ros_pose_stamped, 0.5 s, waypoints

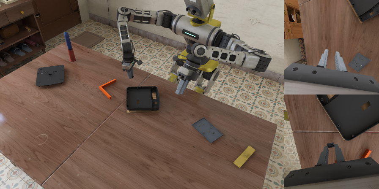R 438 -200 856, -6 6 -100, 92 39 -3, 21. L 530 224 1050, 49 0 -87, -87 6 -49, 23. Base. Camera 1199 577 1748, -53 -47 -70, -67 74 1
right_pose: {position: {x: 0.4376, y: -0.1999, z: 0.8559}, orientation: {x: -0.554, y: -0.832, z: -0.007, w: 0.042}}
right_gripper: {position: 0.0212}
left_pose: {position: {x: 0.5301, y: 0.2235, z: 1.0499}, orientation: {x: -0.663, y: 0.704, z: -0.175, w: 0.186}}
left_gripper: {position: 0.0227}
base: {forward: 0.0000, left: 0.0000, turn_left: 0.000}

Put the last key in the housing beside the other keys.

right_pose: {position: {x: 0.4616, y: -0.0166, z: 0.8288}, orientation: {x: -0.454, y: -0.888, z: -0.021, w: 0.062}}
right_gripper: {position: 0.0200}
left_pose: {position: {x: 0.5299, y: 0.2235, z: 1.0498}, orientation: {x: -0.663, y: 0.704, z: -0.175, w: 0.185}}
base: {forward: 0.0000, left: 0.0001, turn_left: 0.000}
